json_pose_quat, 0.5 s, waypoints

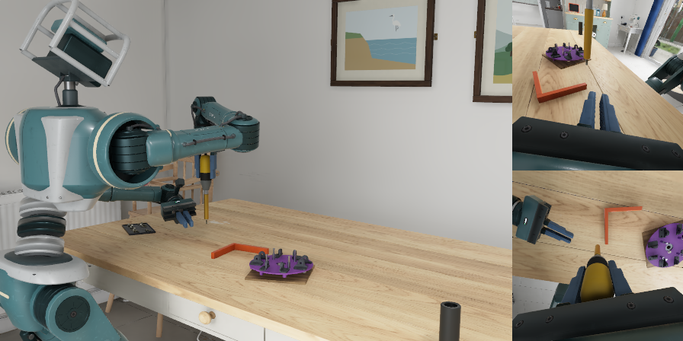R 466 -25 259, 0 0 -100, 41 -91 0, 36. L 472 70 88, -34 -89 -29, -92 38 -10, 9. Base. Camera -783 -1405 543, 72 68 -14, 68 -73 0
{"right": {"position": [0.466, -0.025, 0.259], "rotation": [0.000, 0.978, 0.208, 0.000], "gripper": 0.036}, "left": {"position": [0.472, 0.070, 0.088], "rotation": [0.473, 0.421, -0.684, 0.363], "gripper": 0.009}, "base": [0.000, 0.000, 0.000]}

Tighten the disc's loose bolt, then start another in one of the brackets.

{"right": {"position": [0.483, -0.138, 0.248], "gripper": 0.000}, "left": {"position": [0.480, 0.163, 0.070], "rotation": [0.276, 0.279, -0.859, 0.330]}}
